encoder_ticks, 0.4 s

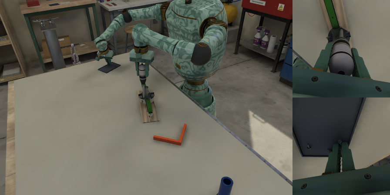R joints 92 50 -106 77 -131 105 -50, 500 -425 18, -26 -27 -93, 72 -70 0, 5. L joints 102 43 -80 104 -130 124 62, 501 197 221, 0 -1 -100, 69 -72 1, 36. Torso joints 253. Base. Camera 908 1126 779, -34 -75 -57, -90 44 -5
3097,2622,841,2922,559,3247,1481,5,3205,2536,1141,3231,564,3457,2752,36,253,0,0,2048

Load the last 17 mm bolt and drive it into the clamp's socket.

3093,2619,843,2918,560,3242,1481,8,3202,2534,1139,3227,564,3456,2750,1,252,0,0,2048
